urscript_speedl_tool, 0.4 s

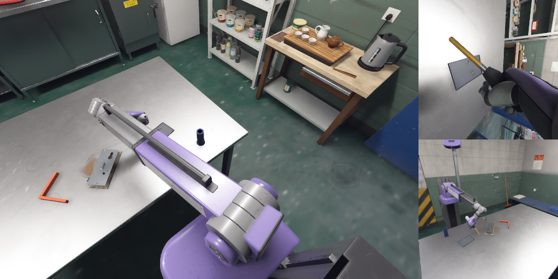R -307 762 583, 52 76 -40, 41 19 89, 0, tips 36 66 101, 19 31 74, 5 29 74, -8 26 69, -20 27 70. Base. Head -38 55. Camera 894, 0 82 57, 100 0 0

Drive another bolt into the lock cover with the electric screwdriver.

speedl(in_tool([-0.036, 0.007, 0.090, 0.29, 0.44, 0.47]), a=5)
rq_move(255)
set_thumb([0.000, 0.000, 0.000])
set_index([0.000, 0.000, 0.000])
set_middle([0.003, 0.001, 0.001])
set_ring([0.000, 0.000, 0.000])
set_little([0.000, 0.000, 0.000])
set_base([0.000, 0.000, 0.000])
set_head([0.00, 0.00])
